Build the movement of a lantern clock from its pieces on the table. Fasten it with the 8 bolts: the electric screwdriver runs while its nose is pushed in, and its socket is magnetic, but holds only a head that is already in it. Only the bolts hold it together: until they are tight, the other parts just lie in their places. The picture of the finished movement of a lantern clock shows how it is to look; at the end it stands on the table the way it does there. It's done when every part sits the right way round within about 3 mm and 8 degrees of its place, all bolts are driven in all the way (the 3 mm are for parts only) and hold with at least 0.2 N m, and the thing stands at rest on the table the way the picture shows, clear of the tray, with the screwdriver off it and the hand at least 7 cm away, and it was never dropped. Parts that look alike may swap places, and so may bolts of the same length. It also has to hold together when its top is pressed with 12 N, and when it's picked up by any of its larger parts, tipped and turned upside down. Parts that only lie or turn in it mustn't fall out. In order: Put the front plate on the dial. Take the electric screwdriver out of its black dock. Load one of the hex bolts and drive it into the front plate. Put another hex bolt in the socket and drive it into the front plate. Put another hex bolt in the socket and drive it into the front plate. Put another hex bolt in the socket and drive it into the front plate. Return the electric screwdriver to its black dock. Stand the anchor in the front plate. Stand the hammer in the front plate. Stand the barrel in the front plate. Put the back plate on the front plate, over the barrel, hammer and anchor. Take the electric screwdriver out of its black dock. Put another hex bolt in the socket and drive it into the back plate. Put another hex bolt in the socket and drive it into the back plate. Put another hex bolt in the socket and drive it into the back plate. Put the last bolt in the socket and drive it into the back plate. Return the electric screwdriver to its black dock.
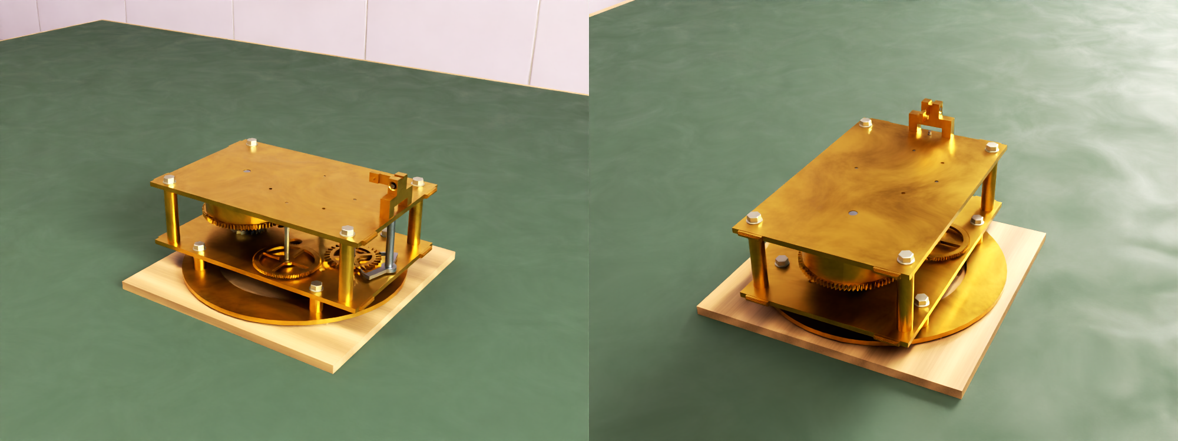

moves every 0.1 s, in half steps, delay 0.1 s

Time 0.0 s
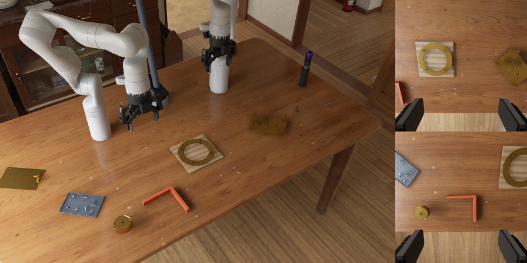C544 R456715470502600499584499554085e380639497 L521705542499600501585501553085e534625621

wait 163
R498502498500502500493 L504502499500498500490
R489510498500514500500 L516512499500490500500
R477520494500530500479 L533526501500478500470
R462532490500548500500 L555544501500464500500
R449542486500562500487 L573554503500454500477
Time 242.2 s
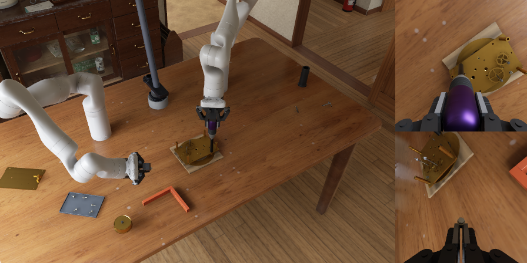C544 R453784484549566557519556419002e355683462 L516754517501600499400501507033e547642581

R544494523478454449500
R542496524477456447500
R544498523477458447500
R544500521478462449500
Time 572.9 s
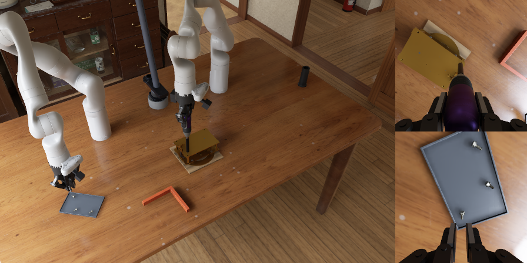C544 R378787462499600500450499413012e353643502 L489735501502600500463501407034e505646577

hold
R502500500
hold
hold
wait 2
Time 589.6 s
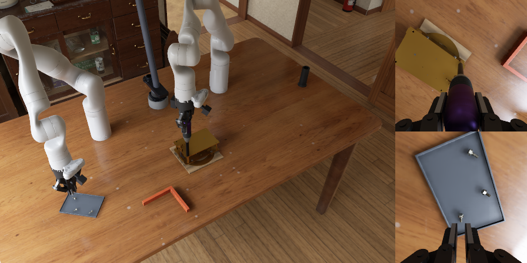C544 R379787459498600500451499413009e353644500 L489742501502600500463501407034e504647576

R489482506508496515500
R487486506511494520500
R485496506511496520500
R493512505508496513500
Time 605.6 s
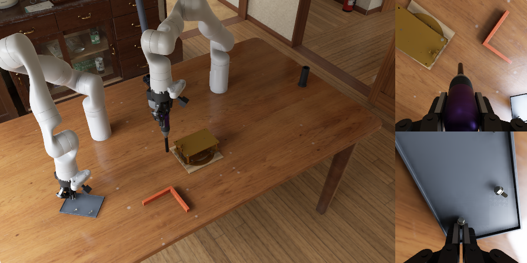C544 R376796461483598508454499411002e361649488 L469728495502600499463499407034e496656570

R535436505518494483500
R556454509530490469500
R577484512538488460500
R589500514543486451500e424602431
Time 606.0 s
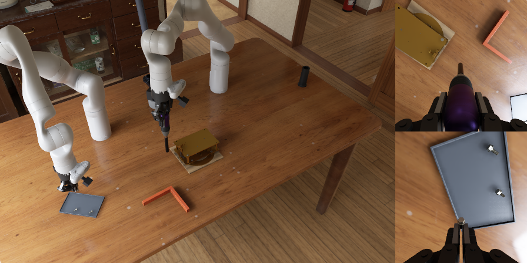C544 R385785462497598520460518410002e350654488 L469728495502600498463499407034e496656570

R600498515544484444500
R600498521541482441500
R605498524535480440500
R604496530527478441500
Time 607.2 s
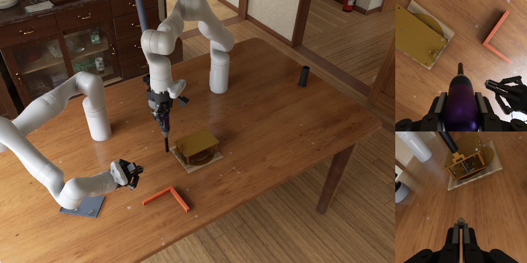C544 R449782483555545571557541429002e340719458 L469728495502600498463499407034e496656570

R587502539470476452500
R575502537473480460500
R557500527479486469500
R535498517487492480500
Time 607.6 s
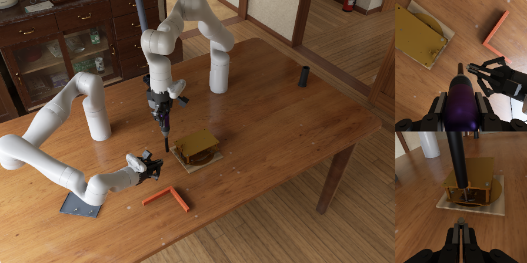C544 R467782491557540571576506435002e347731454 L469728495502600499463499407034e496656570

hold
R502500500498500498500
hold
hold
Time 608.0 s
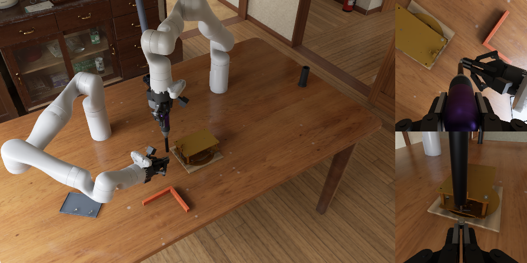C544 R470782492558540571578498438002e349732454 L469728495502600499463499407034e496656570

hold
hold
hold
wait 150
L500510498
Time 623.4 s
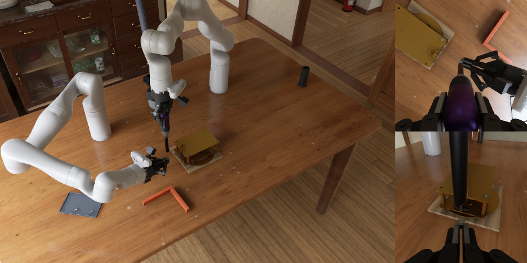C544 R470782492558540571578499438002e348732454 L469728495502600498463499407034e496656570

L502522498
L502530500
L500528500
L498518500
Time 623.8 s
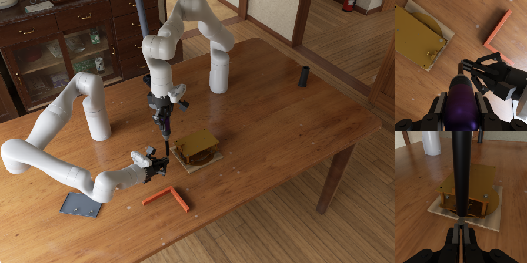C544 R470782492558540571578499437002e348732454 L469734495502600499463499407034e496656570

R500498500 L498510500
L500504500
hold
L502504500500510500500
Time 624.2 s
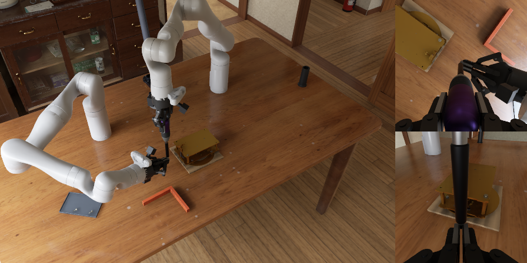C544 R470782492558541571578499437002e348732454 L469735495501600498463499407034e495656570

L502506502500522500500
L502506502500540500500
L502506502500558500500e531498489
L502506502500568500500e547498480
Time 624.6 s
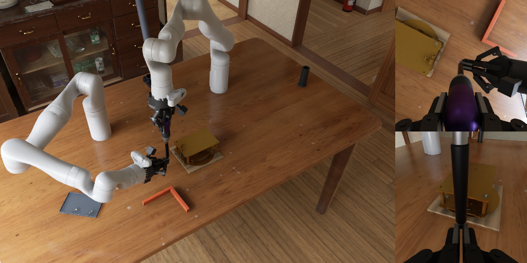C544 R470782492557541571578499437002e349732454 L469736495501600498439499421034e498655569

L502504502500570500500e555502477
L502504502500570502500e555506475
L504504501502572502500e554512471
L504506501502572502500e552516469
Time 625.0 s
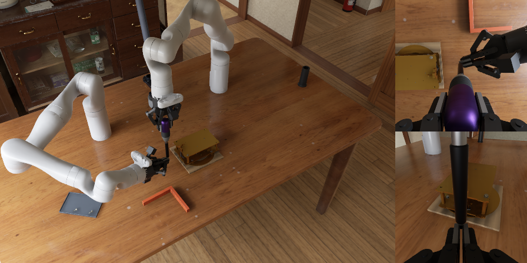C544 R470782492557541571578499438002e349731454 L470735496500600497408499462034e509656565

L504506501502570500500e550522468
L502504500502566500500e545526466
L504502497502544502500
L504500499502518502500
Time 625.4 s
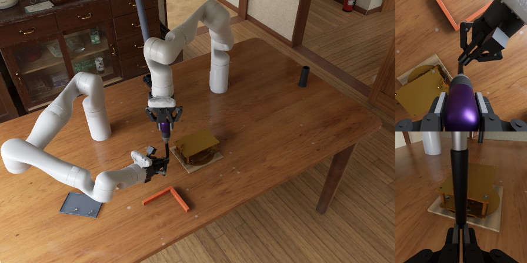C544 R470782492557541571578499438002e349731454 L471736496499600498400499505034e517660559

hold
L498502502
hold
hold
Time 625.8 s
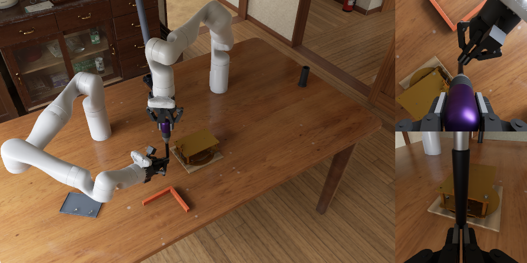C544 R470782492558541571578499438002e348732454 L471736496499600498400499507034e518660559

L500500500
hold
hold
hold
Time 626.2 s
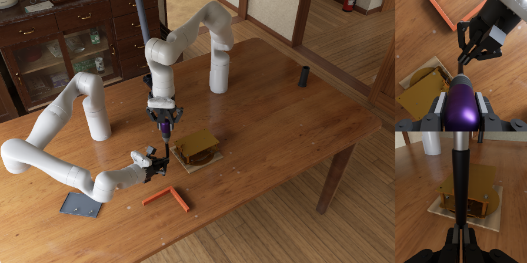C544 R470782492558540571578499438002e348732454 L471736495499600498400499507034e517660559

hold
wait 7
R500500500502500500509
R500500500500500500500
R500500500500500500514
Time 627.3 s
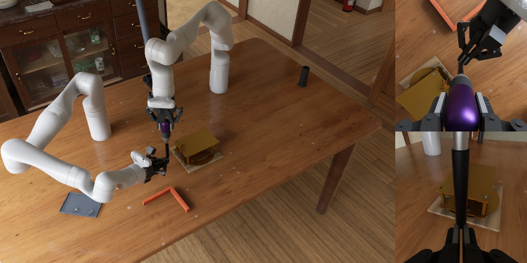C544 R470782492558540571578499438003e349732454 L471736496499600498400499507034e517660559

R500500500500500500504
hold
hold
hold
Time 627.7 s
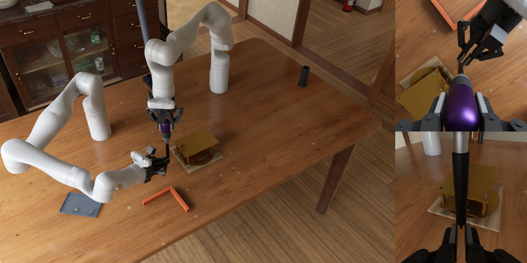C544 R470782492558540571578499438010e349732454 L471736496499600498400499507034e517660559

L502496500
L502492502
L500486500
L500480500
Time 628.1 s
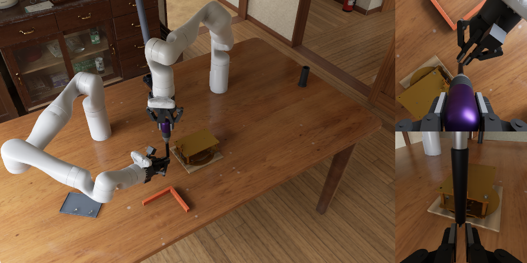C544 R470782492558540571578499438010e349732454 L471736496499600498400499507034e517660559

L500476500
L500474498
L498476500
L498484500
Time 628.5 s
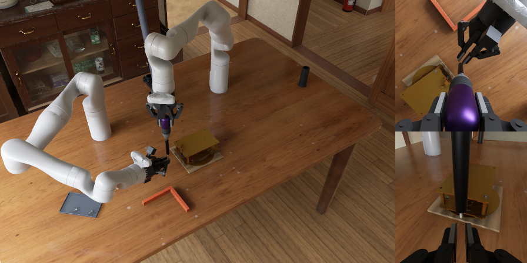C544 R470782492558540571578499438010e349732454 L471730496499600498400499506034e516660559

L498490500
hold
hold
hold
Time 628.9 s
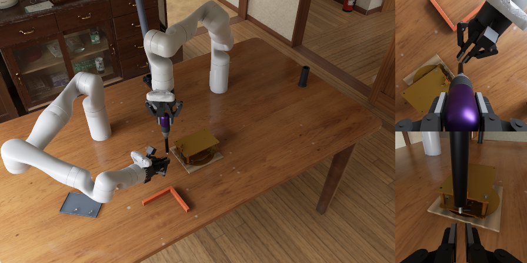C544 R470782492558540571578499438010e349732454 L471729496499600498400499507034e515660559

hold
hold
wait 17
R489500492493500507500 L507496509
R475502482482502515500 L518492522
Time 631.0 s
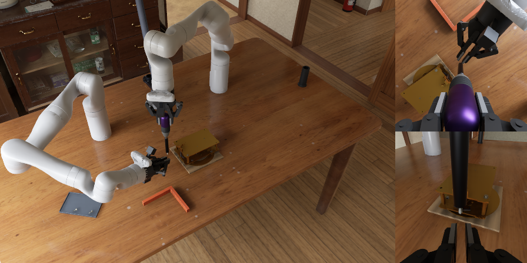C544 R469782492557542571578499438010e349730454 L471729496499600499400499507034e516659560

R458502468470502527500 L533488541
R443502458461502537500 L546490560
R431498448454504542505 L560496571e573436565
R420500444449506547500 L567496578
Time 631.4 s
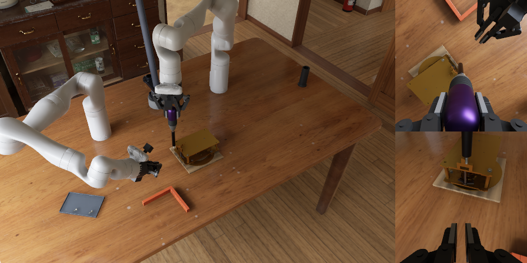C544 R457783483545571554577501436010e348701458 L480728508499600498400499507034e528648570

R413498439449506549500e532326562 L570496582
R409496437453508546497 L568496582
R407498436456512541500 L570498582
R409498439461512535500 L574496581
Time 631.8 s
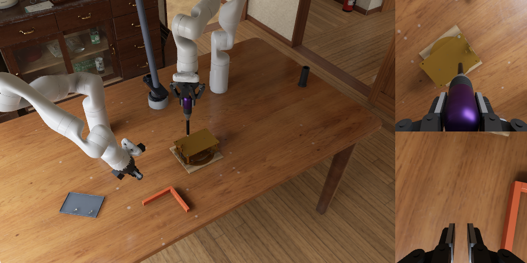C544 R437783469520595523572502430012e355669471 L495728525499600498400499507034e539636589

R411498439468514529500e514430552 L571500580
R411498439475516522500 L565510575
R411496439482516517500 L548522557
R412494441488518512500 L525534528
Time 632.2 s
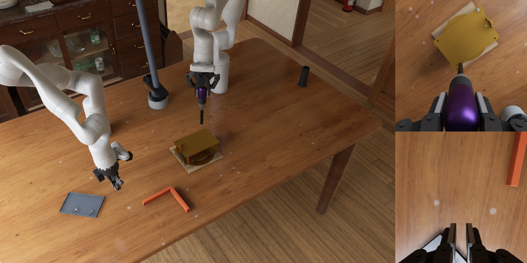C544 R418782455504600503564500423012e355657481 L508731540499600498400499507034e543629607

R412496441491518507500 L507532507
R414502443495518505500 L500518500
R430514454497516505500
R463532473
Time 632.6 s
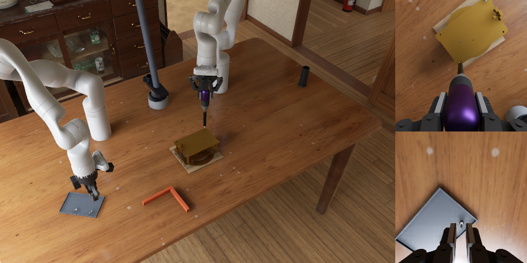C544 R401782443500600499553499415012e349657485 L509735541499600498400499506034e544629606

R491536491
R502520498
hold
R502500502500500500500
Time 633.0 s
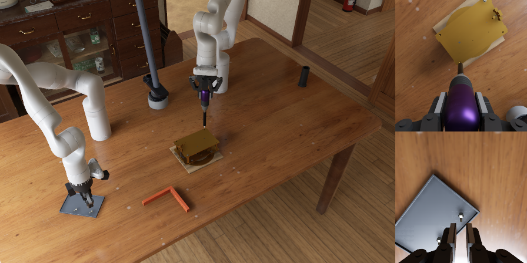C544 R399787442500600498552499415012e349659483 L509735541499600498400499507034e544629606

hold
hold
R500500500
hold
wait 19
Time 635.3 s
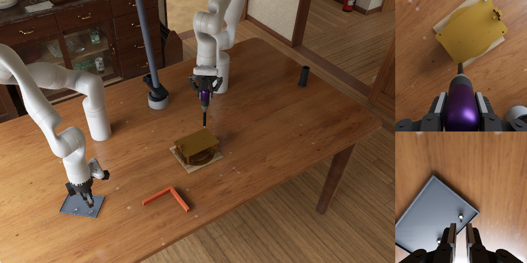C544 R399787442500600498552499415012e349659483 L509735541499600498400499507034e544629606

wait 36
R494502501500496500500 L500508498e509504494
R488504502500488500500 L502516498
R481506505500478500500e472514504 L502518498
R477508506500472500500 L500508498
R470510505500468500500 L498502500
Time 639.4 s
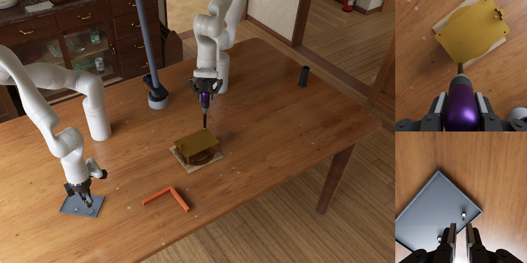C544 R396788443500600498562499421012e344662483 L509738541499600498400499506034e545630604

R470510505500464500500 L498502500
R466510505500462500500
R468510505500462500500 L500502500
R466510505500464500500
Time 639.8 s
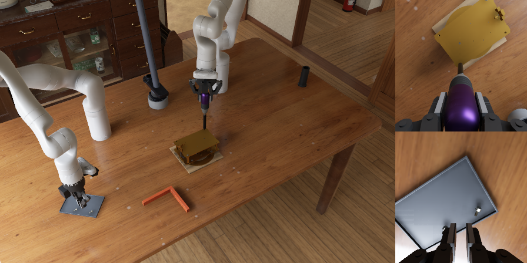C544 R390790444500600498580499440012e337665485 L509739541499600498400499507034e545630604

R467510507500464500500 L500500502
R469508507500464500500
R468510505500464500500
R468508505500464500500
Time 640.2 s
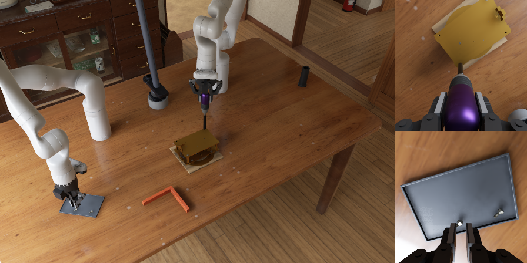C544 R384792445501600498593498464012e330668488 L509739541499600498400499507034e545630604

R467508507500464500500e466522514
R467508507500462502500
R465510508500464502500
R470508505500466500500
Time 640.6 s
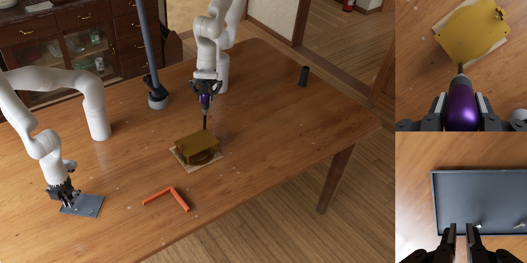C544 R377794446501600499600499491012e323672491 L509739541499600498400499506034e545630604

R473510506500470500500
R480512503500476500500
R488514502500486500500
R494514501500494500500
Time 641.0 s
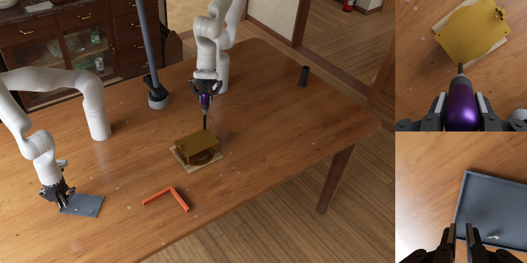C544 R373796447502600499599498511012e319676493 L509739541499600498400499507034e545630604

R498508500
R500504500
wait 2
R500502500500500500496
hold
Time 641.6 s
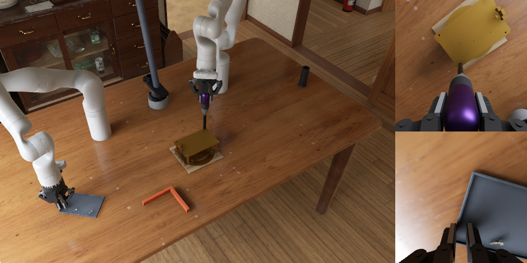C544 R372797447502600499599498512012e319676493 L509739541499600498400499507034e545630604

hold
hold
hold
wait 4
R508502499
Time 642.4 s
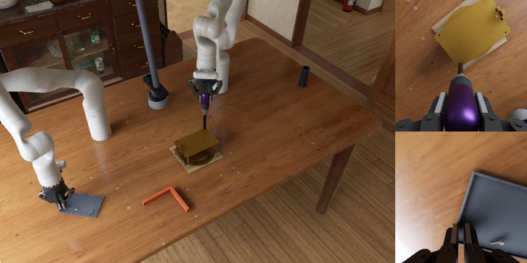C544 R372797447502600499599499513006e319676493 L509739541499600498400499507034e545630604

R515502496
R521502493
R521502493
R521502493e510508484
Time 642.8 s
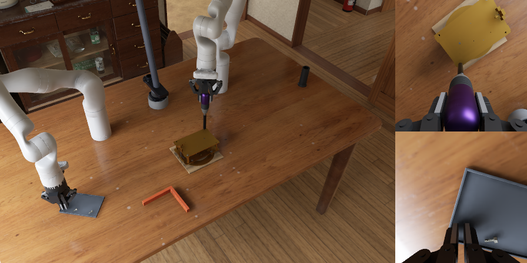C544 R376798446502600499599499512006e321676490 L509739541499600498400499507034e545630604

R517500493500500500507
R514498496
hold
R500500500
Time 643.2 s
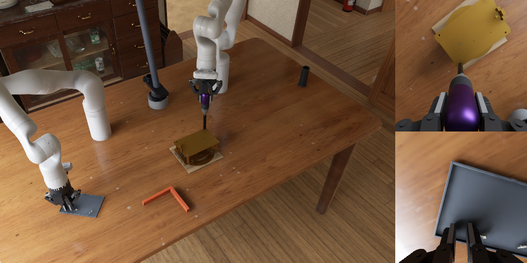C544 R378798445502600499599499512013e323677488 L509739541499600498400499507034e545630604

hold
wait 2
R500492500500500500503
R500480500500500500497
R500464498
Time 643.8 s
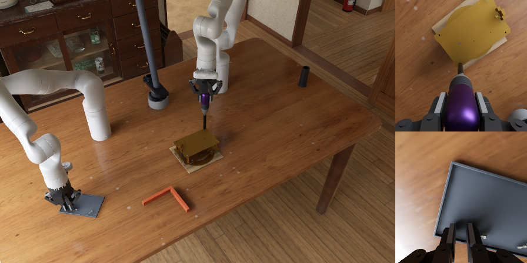C544 R378797445502600499599499513013e323676489 L509739541499600498400499507034e545630604

R500456498
R500460500500500500505
R500470500
R500484500
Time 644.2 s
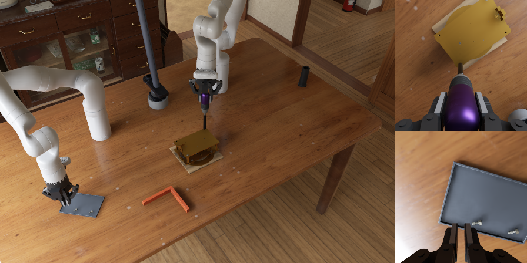C544 R378788445502600499599499513008e323671492 L509739541499600498400499507034e545630604

hold
hold
hold
hold
hold
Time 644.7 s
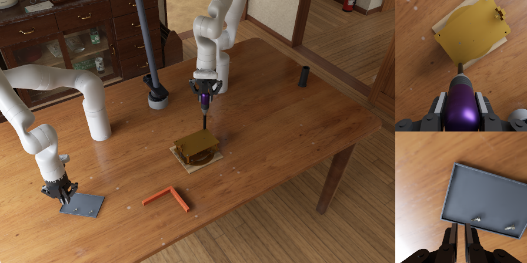C544 R378787445502600499599499513008e323670493 L509739541499600498400499507034e545630604

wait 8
L500504500
L500510500
L500512500
L500514500
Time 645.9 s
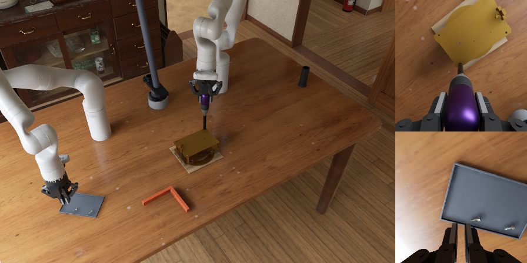C544 R378787445502600499599499513008e323671493 L509740541499600498400499506034e545630603

L500514500
hold
hold
hold
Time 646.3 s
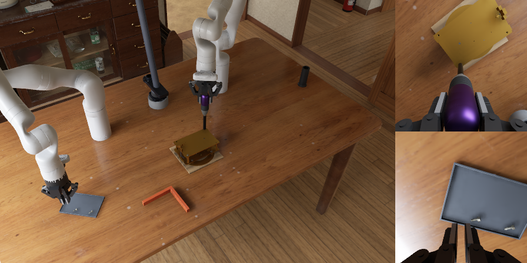C544 R378787445502600499599499513008e323671493 L509741541500600498400500507034e545631603

hold
L500512500e492498501
L500514500
L500514502
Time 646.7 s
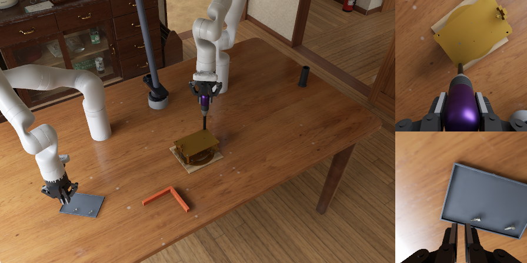C544 R378787445502600499599499513008e323670493 L509741540500600499400500507034e544630603

hold
hold
L500514500
L500516500
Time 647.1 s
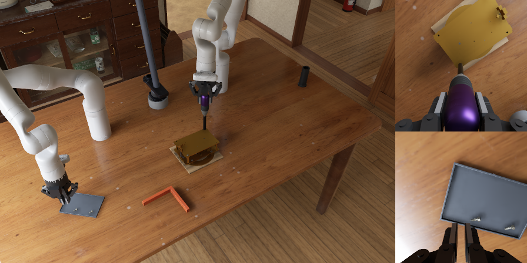C544 R378787445502600499599499513008e323671493 L509741541500600498400500507034e543630603

hold
hold
hold
hold
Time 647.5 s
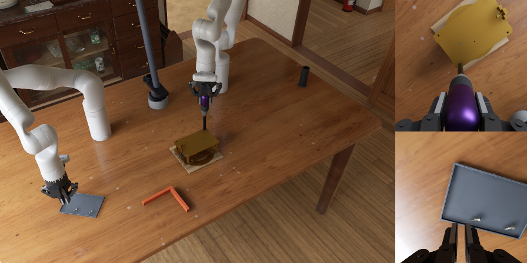C544 R378787445502600499599499513008e323671493 L509742541500600499400500507034e543630603

L502516502
hold
hold
hold
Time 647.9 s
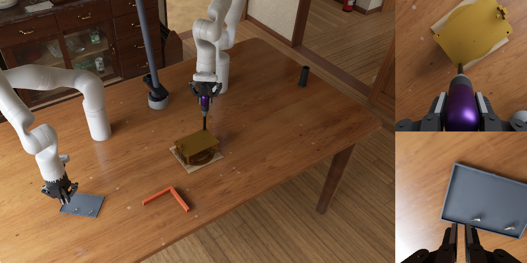C544 R378787445502600499599499513008e323671493 L509742541500600498400500507034e544630603

hold
L500516500
hold
hold
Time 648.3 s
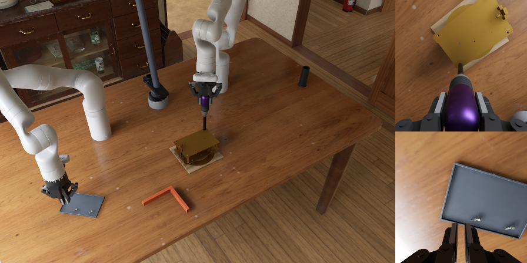C544 R378787445502600499599499513008e323671493 L509742540500600499400500506034e544630602

hold
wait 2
L500516502
hold
hold
